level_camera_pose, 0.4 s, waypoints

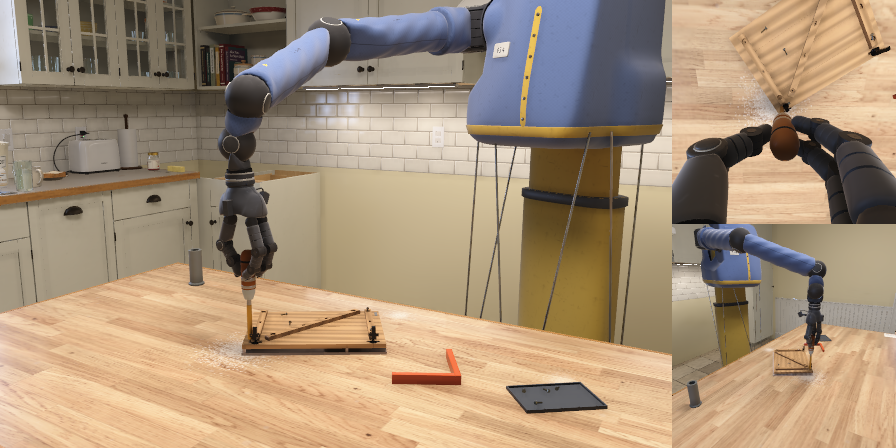R -189 334 1242, 5 100 0, 82 -4 -57, 18, tips 0 -24 175, 15 18 177, -15 13 176. Base. Camera 523, 0 19 98, 100 0 0
R453583561505600500582496443018t500500500i500500500m500500500 B500500500

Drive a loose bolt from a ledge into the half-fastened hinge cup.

R453583560505600500582496443003t500521491i500479491m500490496
